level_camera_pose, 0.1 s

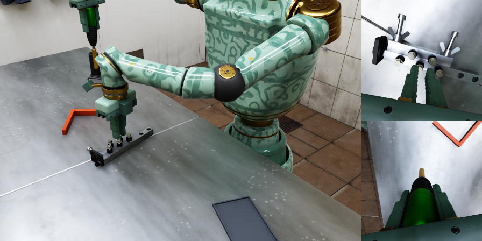R -305 347 1202, 0 100 1, -61 1 -79, 36. L -175 547 849, -2 100 1, 57 0 82, 13. Base. Camera 613, 0 51 86, 100 0 0
R424587550500600501439501421036 L456637462498600501557500582013 B500500500

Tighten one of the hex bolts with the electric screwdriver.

R427587537500600500439500421026 L458634464494600503541500591013
